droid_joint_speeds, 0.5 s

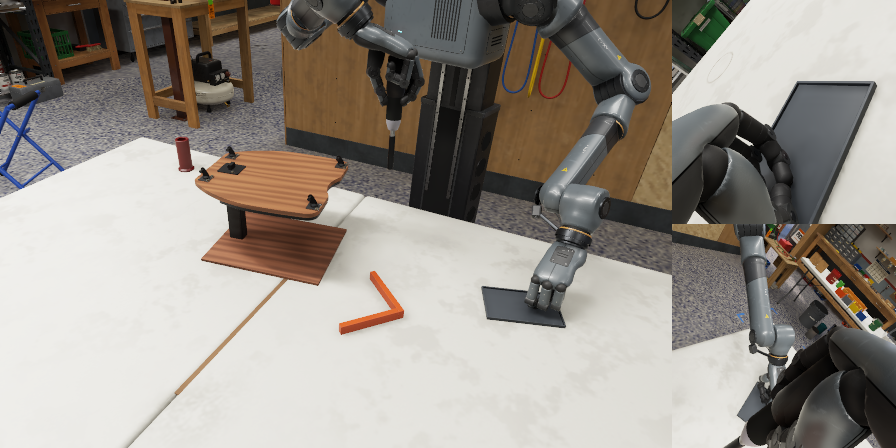R joints 69 11 -38 81 96 -92 -52, 484 160 1142, -5 11 -99, -60 79 12, 20, tips 12 28 123, 25 65 124, 6 64 124, -14 43 56. L joints -31 46 -5 101 28 -28 13, 376 487 762, 2 8 -100, -100 -2 -2, 0, tips 17 -39 107, 24 -52 109, 6 -44 72, -13 -41 64. Torso joints 741. Base. Camera 1197 638 1406, -64 -55 -54, -66 75 2

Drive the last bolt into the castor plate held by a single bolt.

[0.00, 0.00, 0.00, 0.00, 0.00, 0.00, 0.00, 0.95, 0.000, 0.000, 0.000, 0.000, 0.000, 0.000, 0.000, 0.000, 0.000, 0.000, 0.000, 0.000, -0.03, 0.02, 0.03, 0.05, 0.01, -0.03, 0.02, 1.00, 0.000, -0.002, -0.001, 0.000, 0.002, -0.002, 0.000, 0.000, -0.007, 0.000, 0.000, -0.005, 0.000, 0.000, 0.000, 0.000]
